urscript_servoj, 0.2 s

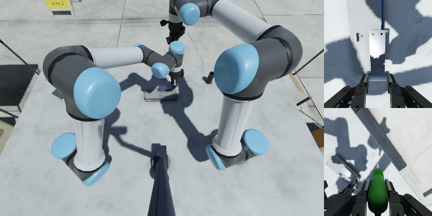R joints 18 24 75 99 90 -33, 644 -86 255, 0 0 -100, 78 -62 0, 31. L joints 39 29 93 122 90 -49, 473 -85 89, 0 -1 -100, 100 4 0, 34. Camera -96 -1 845, 46 -1 -89, -2 -100 0
servoj([0.3185, 0.4152, 1.3031, 1.7213, 1.5722, -0.5828]) # right
rq_move(161) # right
servoj([0.6791, 0.5040, 1.6213, 2.1248, 1.5737, -0.8516]) # left
rq_move(153) # left

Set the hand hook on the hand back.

servoj([0.3185, 0.4143, 1.3019, 1.7201, 1.5724, -0.5827]) # right
rq_move(191) # right
servoj([0.6788, 0.5050, 1.6241, 2.1317, 1.5729, -0.8503]) # left
rq_move(181) # left
